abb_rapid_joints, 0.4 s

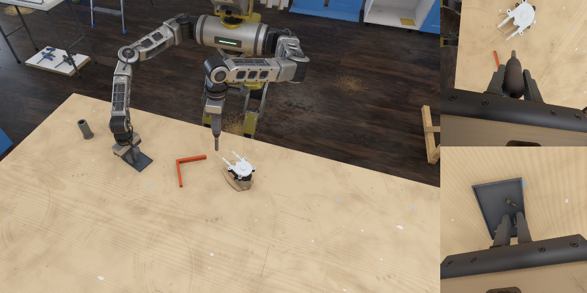R joints 86 30 -113 53 -77 68 126, 574 -274 22, 0 0 -100, 97 -25 0, 13. L joints 106 18 -86 67 -80 104 -31, 523 95 310, 1 0 -100, 99 16 1, 32. Torso joints 369. Base. Camera 1172 332 1002, -61 -21 -76, -32 95 -1
T_ROB_R: MoveAbsJ [85.6,29.7,-112.7,52.7,-77.4,68.0,125.8], vmax, fine, tool0;
T_ROB_R: g_MoveTo 12.6;
T_ROB_L: MoveAbsJ [106.0,18.2,-85.7,66.6,-80.1,103.9,-30.8], vmax, fine, tool0;
T_ROB_L: g_MoveTo 32.0;
Set_torso [368.6];
Set_base [0.0,0.0,0.0];

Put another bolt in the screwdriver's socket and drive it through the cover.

T_ROB_R: MoveAbsJ [84.9,29.2,-112.6,51.6,-77.4,67.7,125.7], vmax, fine, tool0;
T_ROB_L: MoveAbsJ [106.1,18.2,-85.7,66.6,-80.0,103.9,-30.7], vmax, fine, tool0;
T_ROB_L: g_MoveTo 22.0;
